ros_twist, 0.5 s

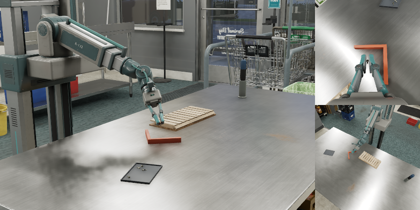R 671 -29 74, 62 -38 -68, -65 -74 -18, 6. Base. Camera 1687 -1411 578, -58 78 -25, 81 59 -1

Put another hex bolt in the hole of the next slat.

twist: {linear: {x: -0.087, y: 0.211, z: -0.004}, angular: {x: -0.39, y: -0.30, z: 0.13}}
gripper: {position: 0.000}
cmd_vel: {linear: {x: 0.000, y: 0.000}, angular: {z: 0.000}}
